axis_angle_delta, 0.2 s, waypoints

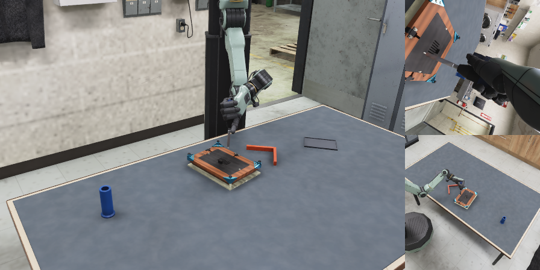R 706 -136 218, 0 -94 -35, 100 3 -8, 0, tips 81 114 94, 28 40 87, 7 37 71, -16 37 60. Base. Camera 2132 -265 836, -90 5 -44, 5 100 1

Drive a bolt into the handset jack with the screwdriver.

position: -0.6 -2.0 0.2; rotation: 0.09 -0.03 1.00 8.6; thumb: -0.2 0.0 0.1; index: 0.0 0.1 -0.7; middle: 0.0 0.4 -0.2; ring: 0.0 0.2 -0.2
base: 0.0 0.0 0.0
